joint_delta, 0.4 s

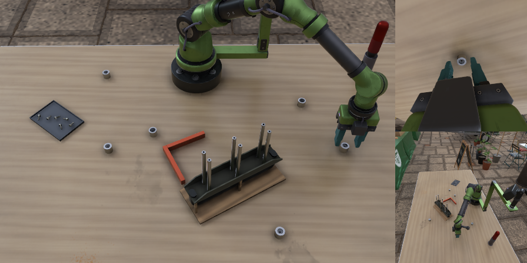R joints -51 49 4 72 -23 69 43, 315 430 43, 1 0 -100, -9 -100 0, 44. Camera 1025 34 956, -63 -2 -78, -1 100 -2

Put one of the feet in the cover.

R502517500510508467511500
